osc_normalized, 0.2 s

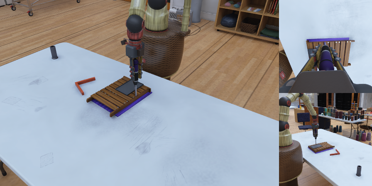R 553 217 170, 2 1 -100, 100 -6 2, 29. Base. Camera 1415 891 828, -65 -49 -58, -60 80 0

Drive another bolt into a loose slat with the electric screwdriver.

[0.000, -0.003, 0.041, 0.000, 0.000, 0.000, 1.00, 0.000, 0.000, 0.000]
